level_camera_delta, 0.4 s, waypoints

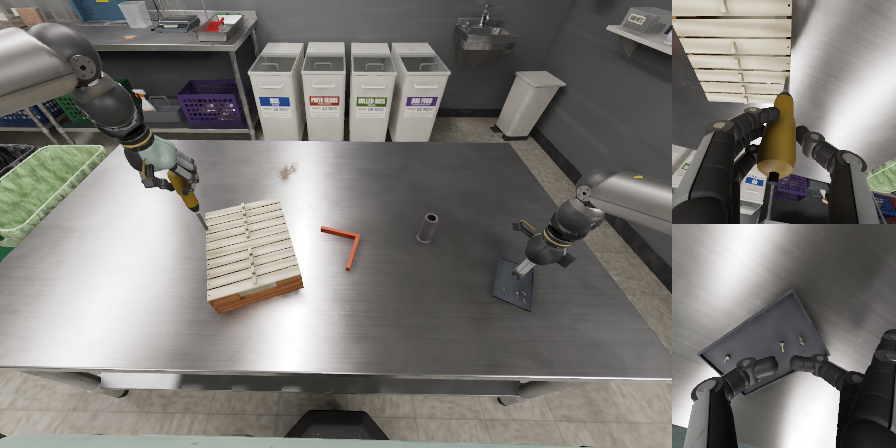R 527 649 392, 0 100 0, 84 0 54, 12, tips 0 -16 129, 23 103 129, 0 14 130, -23 102 129. L -386 421 501, -1 97 25, -97 6 -25, 30, tips 0 20 143, 23 -13 144, 0 -28 146, -23 -16 145. Base. Camera 677, 0 75 66, 100 0 0

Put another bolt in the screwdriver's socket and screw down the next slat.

R500500500500500500501t500499500i500500500m500500500r500500500 L500507500500500500486t500475489i500503499m500529489r500510496 B500500500
